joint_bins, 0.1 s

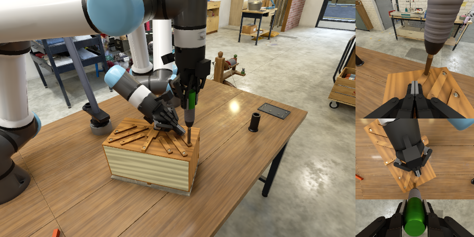R joints 35 24 61 85 90 35, 528 69 342, 0 0 -100, 0 100 0, 31. L joints 45 14 124 169 138 -129, 470 78 200, 77 28 -57, 34 -94 0, 0. Camera 854 -306 619, -58 58 -57, 72 70 -3

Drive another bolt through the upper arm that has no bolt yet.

128 128 128 128 128 128 63 128 128 128 128 128 128 0
